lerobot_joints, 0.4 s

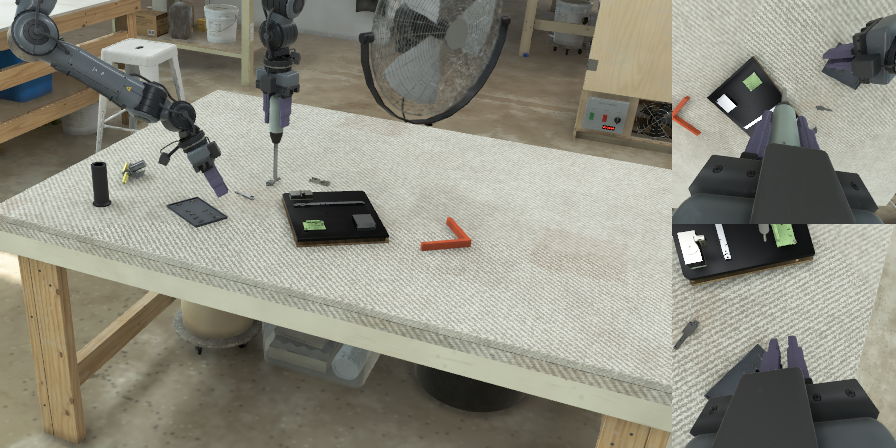R joints 20 30 -80 86 -2 -37 30, 370 -49 863, 41 31 -86, 80 -58 18, 14. L joints 81 15 -113 89 -65 -9 87, 445 64 1049, 0 0 -100, -97 -24 0, 35. Torso joints 681. Base. Camera 1841 -1016 1663, -65 61 -45, 66 75 6
{"right_j1.pos": 20.3, "right_j2.pos": 30.0, "right_j3.pos": -80.3, "right_j4.pos": 85.6, "right_j5.pos": -2.4, "right_j6.pos": -37.3, "right_j7.pos": 30.5, "right_grip.pos": 14, "left_j1.pos": 80.9, "left_j2.pos": 15.4, "left_j3.pos": -112.9, "left_j4.pos": 88.8, "left_j5.pos": -64.8, "left_j6.pos": -8.6, "left_j7.pos": 87.0, "left_grip.pos": 37, "t1.pos": 681.3, "forward.pos": 0.0, "left.pos": 0.0, "turn_left.pos": 0.0}

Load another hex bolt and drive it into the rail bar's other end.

{"right_j1.pos": 23.4, "right_j2.pos": 22.5, "right_j3.pos": -75.7, "right_j4.pos": 78.6, "right_j5.pos": -33.7, "right_j6.pos": -53.0, "right_j7.pos": 32.5, "right_grip.pos": 23, "left_j1.pos": 80.0, "left_j2.pos": 24.7, "left_j3.pos": -119.3, "left_j4.pos": 94.3, "left_j5.pos": -57.4, "left_j6.pos": -11.6, "left_j7.pos": 71.0, "left_grip.pos": 0, "t1.pos": 682.2, "forward.pos": 0.0, "left.pos": 0.0, "turn_left.pos": 0.0}
